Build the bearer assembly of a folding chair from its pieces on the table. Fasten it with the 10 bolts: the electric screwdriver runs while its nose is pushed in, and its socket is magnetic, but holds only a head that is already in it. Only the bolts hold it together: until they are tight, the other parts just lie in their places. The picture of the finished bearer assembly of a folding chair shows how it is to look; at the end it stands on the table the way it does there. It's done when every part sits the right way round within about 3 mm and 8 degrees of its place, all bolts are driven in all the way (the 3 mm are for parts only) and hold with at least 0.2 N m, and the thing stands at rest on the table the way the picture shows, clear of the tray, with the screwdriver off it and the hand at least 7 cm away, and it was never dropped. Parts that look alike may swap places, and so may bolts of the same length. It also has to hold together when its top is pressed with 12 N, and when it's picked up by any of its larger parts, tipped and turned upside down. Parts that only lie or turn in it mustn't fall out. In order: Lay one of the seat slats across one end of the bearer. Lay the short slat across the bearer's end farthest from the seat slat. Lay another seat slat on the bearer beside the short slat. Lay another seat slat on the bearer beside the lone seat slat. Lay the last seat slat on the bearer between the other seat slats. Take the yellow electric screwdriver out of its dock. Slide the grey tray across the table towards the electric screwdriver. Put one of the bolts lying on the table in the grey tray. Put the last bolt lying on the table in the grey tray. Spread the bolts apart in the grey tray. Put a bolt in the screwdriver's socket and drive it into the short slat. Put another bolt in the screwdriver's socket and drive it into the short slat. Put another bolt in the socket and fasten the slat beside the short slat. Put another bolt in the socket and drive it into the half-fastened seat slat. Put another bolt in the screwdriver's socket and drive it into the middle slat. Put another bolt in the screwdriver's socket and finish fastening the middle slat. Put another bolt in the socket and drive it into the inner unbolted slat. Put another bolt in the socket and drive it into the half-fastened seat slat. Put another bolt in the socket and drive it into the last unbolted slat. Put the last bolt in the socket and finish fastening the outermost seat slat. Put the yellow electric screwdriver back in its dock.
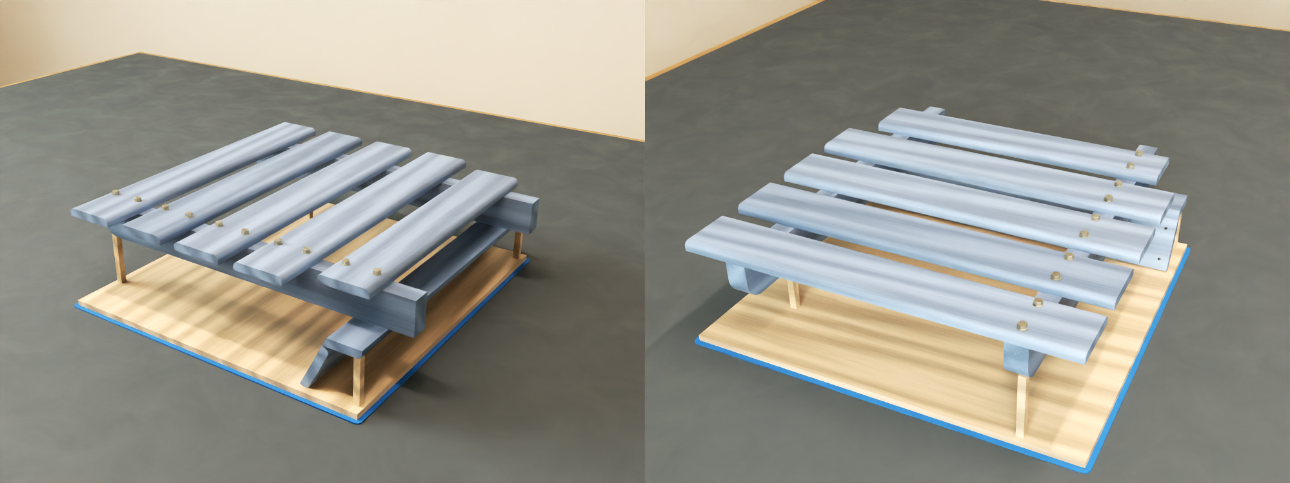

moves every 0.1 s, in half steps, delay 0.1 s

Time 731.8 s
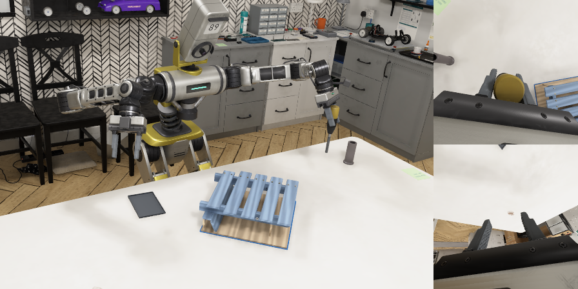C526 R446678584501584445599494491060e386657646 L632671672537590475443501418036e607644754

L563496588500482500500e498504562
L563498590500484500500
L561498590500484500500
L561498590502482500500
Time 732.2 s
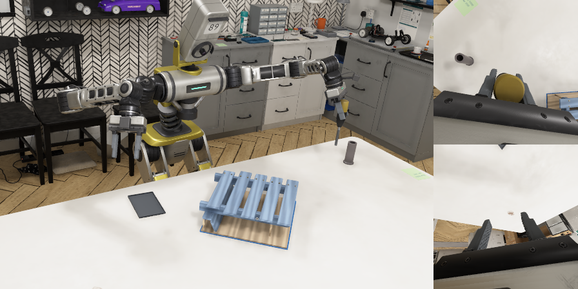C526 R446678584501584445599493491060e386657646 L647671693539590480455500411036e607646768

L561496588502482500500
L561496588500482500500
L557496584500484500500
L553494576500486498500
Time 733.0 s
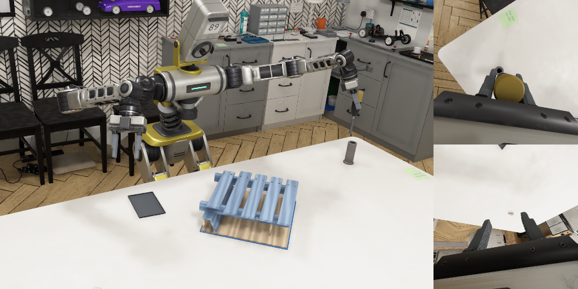C526 R446678584500584445599494491060e386657646 L669671724542590489475500403036e604650782

L509496514500498500500
L504496508500498500500
L502496504
hold
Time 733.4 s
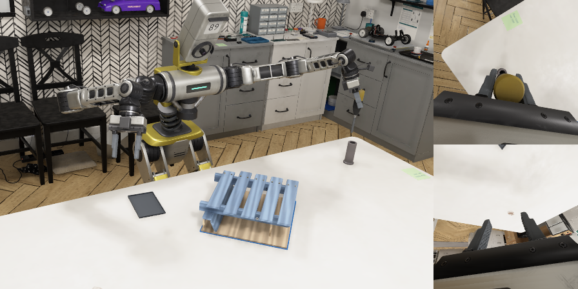C526 R446678584500584445599494491060e386657646 L671670727543590490477500403036e604650782

hold
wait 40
L504508498
L508522496
L512534494
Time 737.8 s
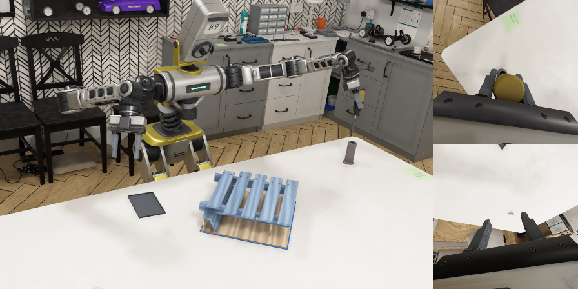C526 R446678584500584445599494491060e386657646 L672672727543590490477500403036e604650782

L512540494
L510548496
L506556498
L502558500
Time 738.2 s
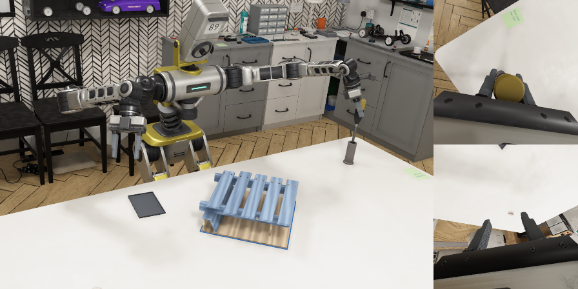C526 R446678584500584445599494491060e386657646 L674682726543590490477500403036e604652782

L498558500
L498558500
L498558500
L498546500
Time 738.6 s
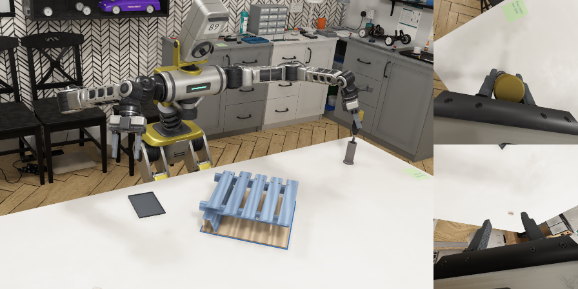C526 R446678584500584445599494491060e386657646 L675693726543590490477501403036e604655785

L498532500
L500520500
L500516500
L500512500
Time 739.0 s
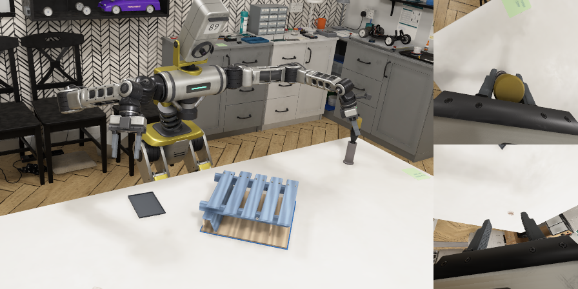C526 R446678584500584445599494491060e386657646 L674702726543590490477500403036e603657785

L498512500
L498508500
L500504500
L500500500
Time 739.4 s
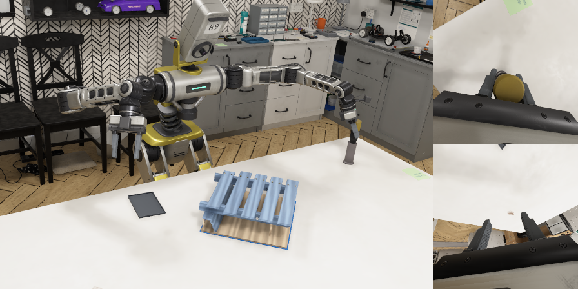C526 R446678584500584445599494491060e386657646 L674704726543590490477500403036e603658786

hold
hold
L500498500
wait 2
L500500500
L500504500500500500528
L500506500
hold
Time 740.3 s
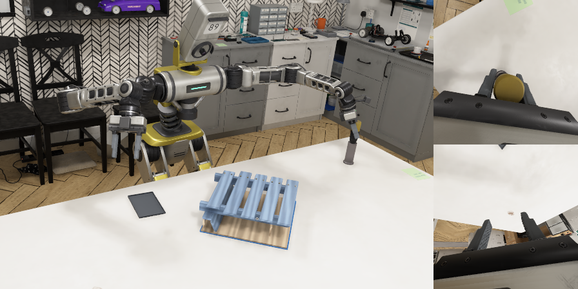C526 R446678584501584445599494491060e386657646 L674705726543590490477500403038e603658785

hold
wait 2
L500498500
L494486502
L486470505
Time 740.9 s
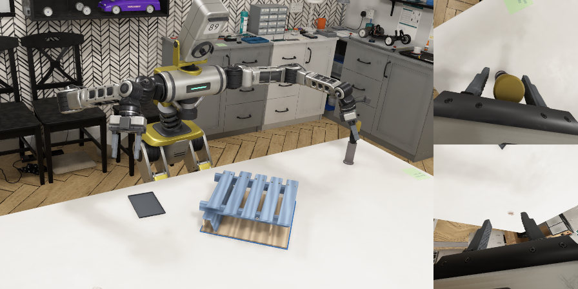C526 R446678584500584445599494491060e386657646 L674705726543590490477500403064e603658785

L476448507
L468432507
L464426505
L466430505
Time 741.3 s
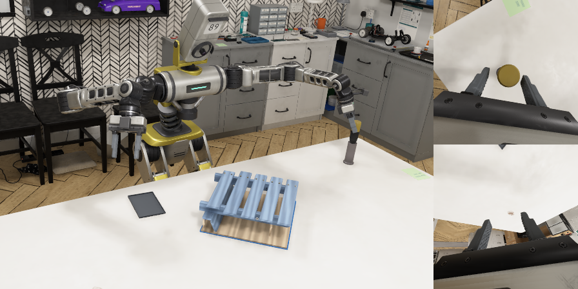C526 R446678584500584445599494491060e386657646 L670695727543590490477500403064e602657789

L474442503
L480456505
L486470503
L490480502
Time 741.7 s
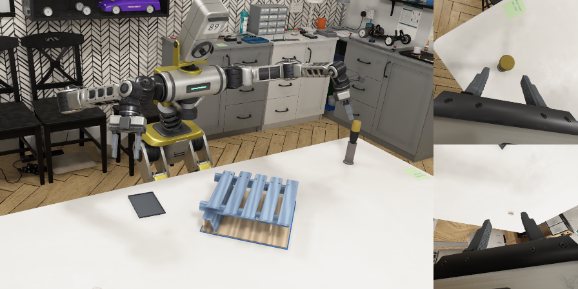C526 R446678584500584445599494491060e386657646 L664683728543590490477500403064e601655790

L494490500
L496494500
L498496500
hold
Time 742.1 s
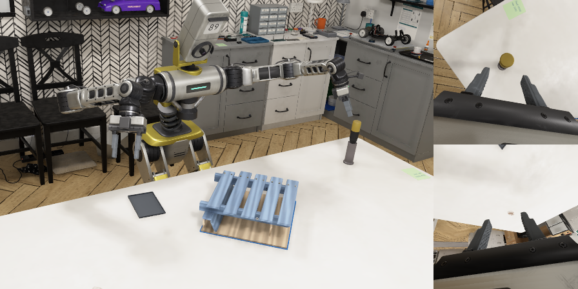C526 R446678584501584445599494491060e386657646 L662680728543590490477500403064e601655790

hold
hold
hold
hold
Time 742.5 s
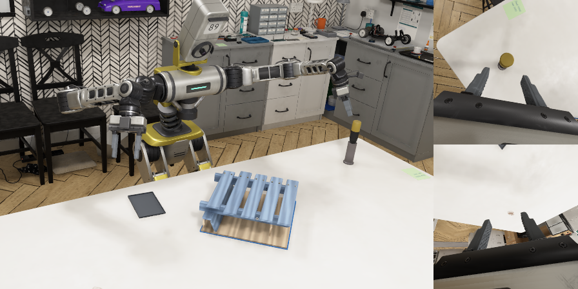C526 R446678584501584445599494491060e386657646 L662679728543590490477500403064e601655790

hold
hold
hold
hold
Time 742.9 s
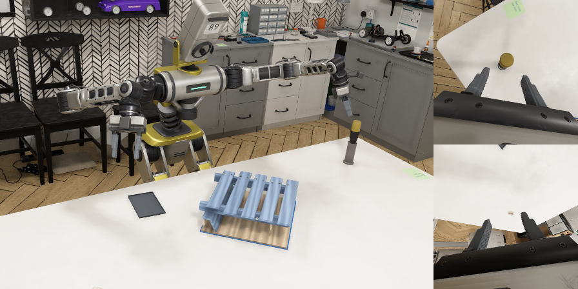C526 R446678584501584445599494491060e386657646 L662679728543590490477500403064e601655790

done
